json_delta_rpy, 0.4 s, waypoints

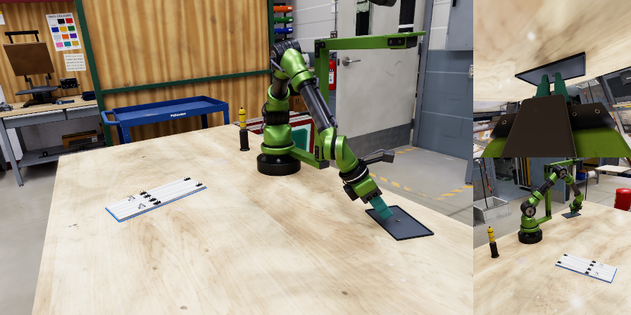R -7 493 35, -49 29 -82, -51 -86 0, 13. Camera 621 1013 473, -38 -86 -33, -90 43 -8

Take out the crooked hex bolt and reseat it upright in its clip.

{"arm": {"position": {"x": 2.7, "y": 9.6, "z": -2.9}, "rotation": {"roll": 0.5, "pitch": 1.0, "yaw": 11.4}}}
